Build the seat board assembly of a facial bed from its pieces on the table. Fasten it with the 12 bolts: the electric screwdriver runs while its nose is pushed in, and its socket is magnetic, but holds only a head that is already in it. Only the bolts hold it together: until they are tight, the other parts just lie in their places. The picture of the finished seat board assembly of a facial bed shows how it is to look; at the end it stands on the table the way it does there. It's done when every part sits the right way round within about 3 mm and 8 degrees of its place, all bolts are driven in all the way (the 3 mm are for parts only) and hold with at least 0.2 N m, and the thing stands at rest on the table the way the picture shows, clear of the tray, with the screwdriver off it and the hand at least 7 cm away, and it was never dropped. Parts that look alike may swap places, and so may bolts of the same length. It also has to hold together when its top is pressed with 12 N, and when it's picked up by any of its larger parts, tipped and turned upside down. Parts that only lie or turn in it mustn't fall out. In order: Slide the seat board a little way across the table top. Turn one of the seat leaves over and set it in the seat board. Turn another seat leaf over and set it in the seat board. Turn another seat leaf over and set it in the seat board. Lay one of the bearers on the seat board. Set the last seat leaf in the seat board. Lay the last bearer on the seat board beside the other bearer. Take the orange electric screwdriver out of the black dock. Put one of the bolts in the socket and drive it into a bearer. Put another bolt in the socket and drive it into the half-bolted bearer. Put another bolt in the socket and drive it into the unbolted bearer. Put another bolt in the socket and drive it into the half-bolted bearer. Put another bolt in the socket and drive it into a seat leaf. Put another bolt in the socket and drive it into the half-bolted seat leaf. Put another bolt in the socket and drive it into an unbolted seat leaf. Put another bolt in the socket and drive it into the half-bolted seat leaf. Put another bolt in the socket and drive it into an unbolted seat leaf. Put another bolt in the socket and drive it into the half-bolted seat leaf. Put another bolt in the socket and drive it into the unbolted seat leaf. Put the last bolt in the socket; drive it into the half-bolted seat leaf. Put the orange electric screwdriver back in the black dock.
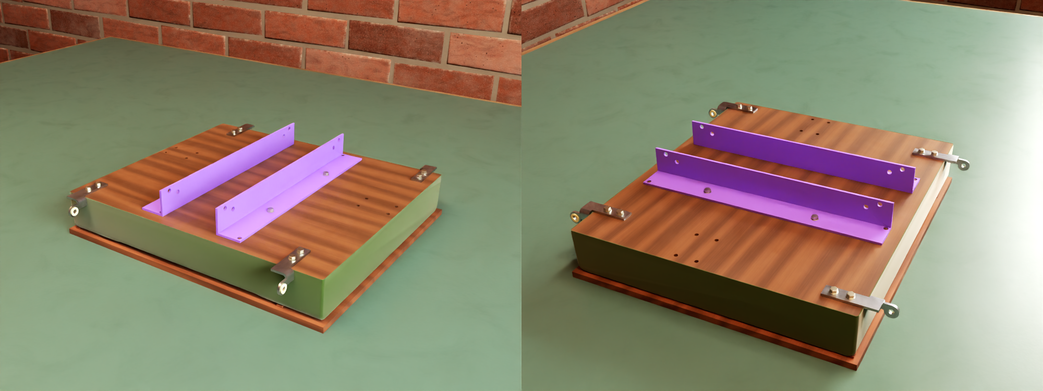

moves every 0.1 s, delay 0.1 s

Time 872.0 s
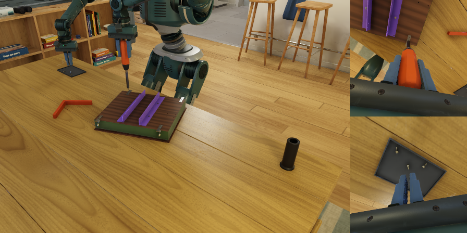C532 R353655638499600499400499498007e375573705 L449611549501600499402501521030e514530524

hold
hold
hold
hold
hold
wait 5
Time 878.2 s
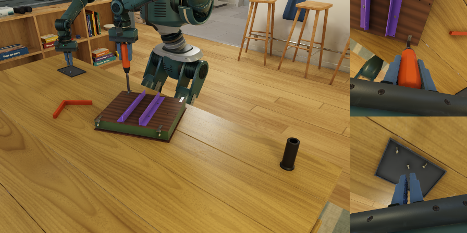C532 R353655638499600499400499498007e375573705 L449615549501600499402501521030e513530524

hold
L499500499
L499500499
hold
hold
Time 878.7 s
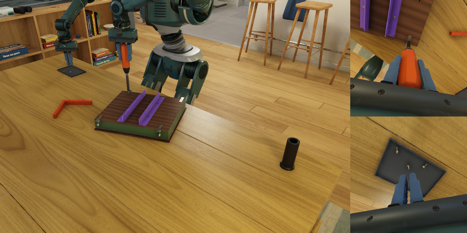C532 R353655638500600499400499498007e375573705 L449615549501600499402501521030e512531523

L500498500
hold
L500499500
hold
hold
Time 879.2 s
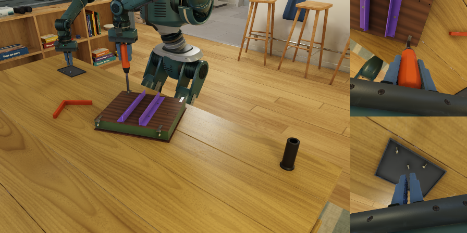C532 R353655638499600499400499498007e375573705 L449615549501600499402501521030e512531523

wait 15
L500500500
hold
L501501501
hold
L500501501
L499501501
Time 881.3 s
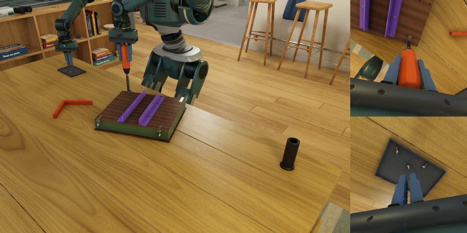C532 R353655638500600499400499498007e375573705 L449616549501600499402501521030e512531523

hold
L500500500
hold
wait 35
R500503500500501500500 L500501500
R500507501500502500500 L500502500
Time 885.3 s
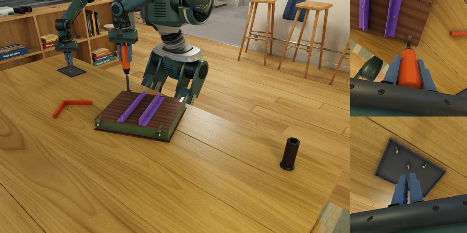C532 R353655638499600499400499498007e375573705 L449616549501600499402501521030e512531523

R500513501500503500500 L500504500
R500517501500504500500 L500506500
R500516500500504500500
R500512499500503500500 L501505500
R500509499
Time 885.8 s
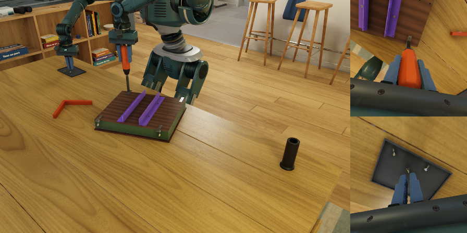C532 R353662639499600499400500504007e375575703 L449617549501600499402501521030e512531523

R500507500
R499505500
R499503500 L500505500
hold
R500501500500500500497
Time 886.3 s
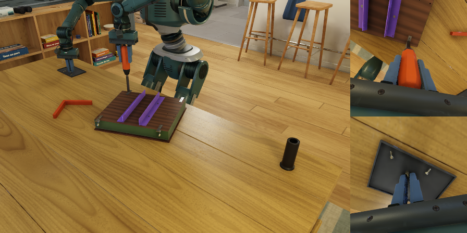C532 R353665639499600499400499505007e374576702 L449617549501600499402501521030e512531523

hold
hold
R500501500500500500497
hold
hold
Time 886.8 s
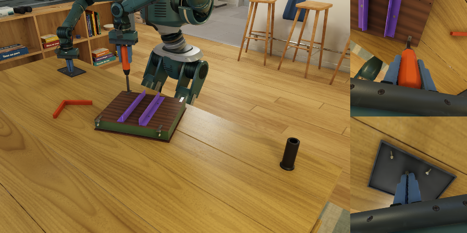C532 R353665639499600499400499505002e374576702 L449617549501600499402501521030e511532523

hold
hold
L501505499
R499498501 L501505500
R500493500
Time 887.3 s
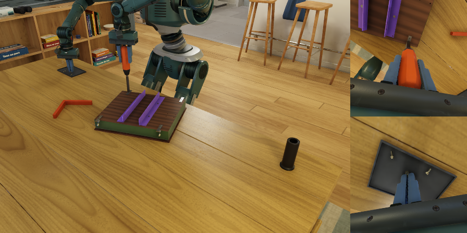C532 R353665639499600499400499505002e374576702 L449617549501600499402501521030e511532523

R505487496498499499500
R512483492495497497500
R523483484489495494500
R534484477484493491500
R540484473480491491500
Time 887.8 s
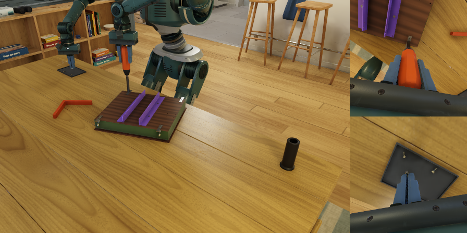C532 R359659635504599490400504501002e376573706 L449618549501600498402501521030e511532523

R542483470478491491500
R543484470478491491500
R542484471478491491500
R543483471477492492500
R544483470476492493500
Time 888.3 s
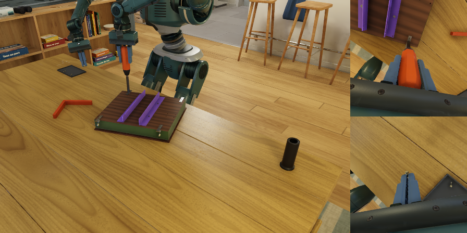C532 R382650619524586455403516479002e379570710 L449618549501600498402501521030e511532523

R544483470476493494500
R544482471476493494500
R542482473477494495500
R540483475478495495500
R538483477478495496500
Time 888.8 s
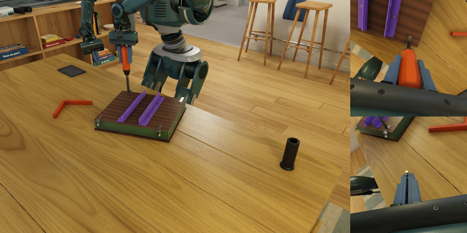C532 R405640603540556427409513460002e378574709 L449618549500600498402501521030e511532523

R537484477478496497500 L500504500
R531487480481498498500
R523490486486499498500
R513493492492499499500
hold
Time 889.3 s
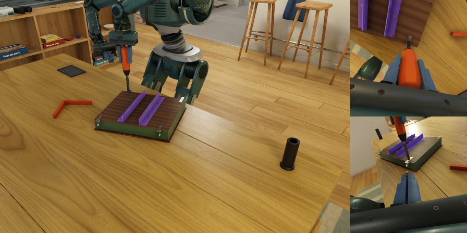C532 R423633592547525415412502452002e380590706 L449618549501600499402501520031e511532523

R501499499
hold
hold
hold
hold
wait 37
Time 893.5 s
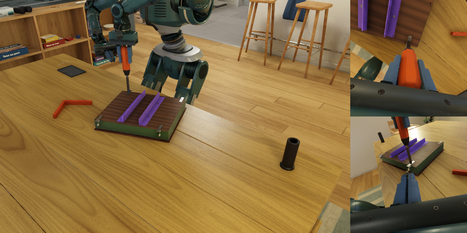C532 R424632591547523415412501452002e381591706 L449618549501600498402501521031e511532523

hold
hold
hold
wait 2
R500501499
R501501497 L501502499
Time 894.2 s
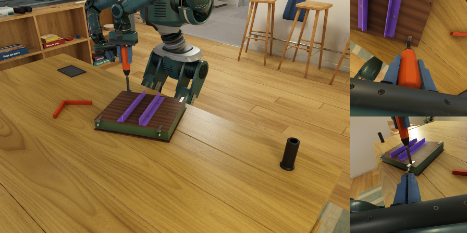C532 R424632591547523415412501452002e381591706 L449618549501600498402501521031e511532523

R503502493 L501499499
R506503489 L501496500
R508504487 L500492501500501500500
R508504488 L498484503500504500500
R508503489 L494477508500509500500
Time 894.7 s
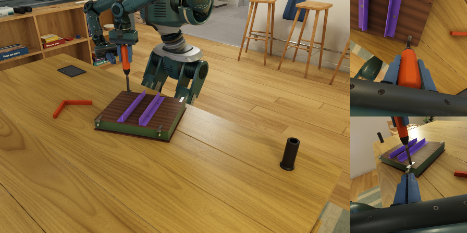C532 R427633587547523415412501452002e379595701 L449616549500600499402501522031e512531523

R506503491 L489476516500518500500e490490508
R503502494 L484476524500527500500
R501501497 L481475530500532500500
R500500499 L481475532500535500500
L481476532500536500500e477495512
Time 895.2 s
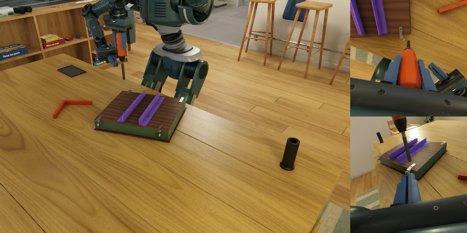C532 R429634582547523415412501452002e378598696 L442603559500600499418501557031e506527527

L481476532500537501500
L481476533500537501500
L483478532500534500500e476498515
L486484526500528500500
L489490519500521501500
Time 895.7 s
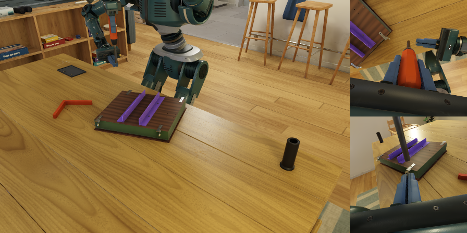C532 R429634582547523415412501452002e378598696 L432591577499600499472501596031e493526535

L494497510500512500500
L498500504500505500500
hold
hold
hold
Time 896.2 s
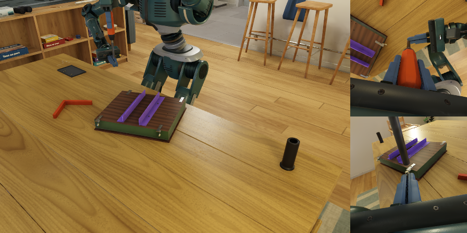C532 R429634582547523415412501452002e378598696 L429589582498600499494501600031e488526537

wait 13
L500500500
L501502500
L502505500
L503507500
L503507500
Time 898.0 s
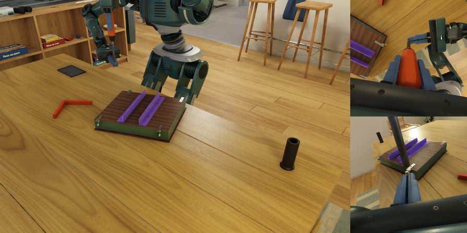C532 R429634582547523415412501452002e378598696 L429591582498600499493501600031e488527537

L502506500e501500500
L501505500500499500500
L501503500500497500500
L500501500500493500500
R500499500 L500500500500489500500
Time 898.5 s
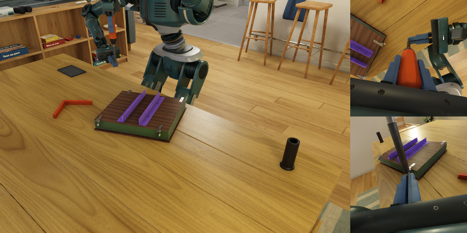C532 R429634583547523415412501452002e378598696 L430594582498600499490500599031e489528536

L500500500500486500500
L500500500500485500500
L501501500500487500500
L501500500500489500500e501494503
L501500500500493500500
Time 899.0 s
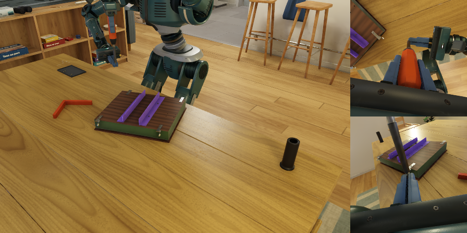C532 R429635583547523415412501452002e378598696 L431594582499600499466500594031e489526537

L500500500500499500500
L500500500500502500500
L500499500500504500500
hold
hold
